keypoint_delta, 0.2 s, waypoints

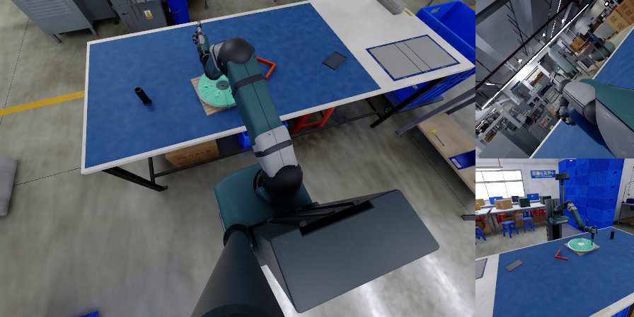R -239 508 838, -88 -4 48, 48 -3 88, 0, tips 66 95 80, 22 42 75, 5 42 76. Base. Camera 733, 0 93 36, 100 0 0

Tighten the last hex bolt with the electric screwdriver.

R500506500500499500500499500t498501500i500500494m500501493 B500500500
